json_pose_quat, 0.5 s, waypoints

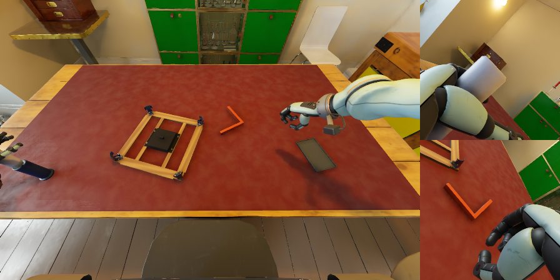R 470 -267 172, 0 0 -100, 82 58 0, 2, tips 15 29 91, 16 50 92, 5 37 62. L 403 621 174, 87 -48 6, -48 -88 -7, 60, tips 18 -2 106, 20 -77 107, 3 -71 105. Base. Head 0 46. Camera 165 1 543, 55 0 -83, 0 -100 0
{"right": {"position": [0.470, -0.267, 0.172], "rotation": [0.001, 0.460, 0.888, -0.001], "gripper": 0.002, "thumb": [0.015, 0.029, 0.091], "index": [0.016, 0.050, 0.092], "middle": [0.005, 0.037, 0.062]}, "left": {"position": [0.403, 0.621, 0.174], "rotation": [0.155, 0.657, -0.195, 0.711], "gripper": 0.060, "thumb": [0.018, -0.002, 0.106], "index": [0.020, -0.077, 0.107], "middle": [0.003, -0.071, 0.105]}, "base": [0.000, 0.000, 0.000], "head": [-0.002, 0.802]}

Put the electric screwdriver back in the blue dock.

{"right": {"rotation": [0.001, 0.460, 0.888, 0.000], "thumb": [0.015, 0.029, 0.090]}, "left": {"position": [0.401, 0.621, 0.174], "rotation": [0.155, 0.658, -0.195, 0.711], "gripper": 0.081, "thumb": [0.012, 0.011, 0.104], "index": [0.018, -0.089, 0.105], "middle": [0.003, -0.090, 0.105]}, "head": [-0.004, 0.802]}
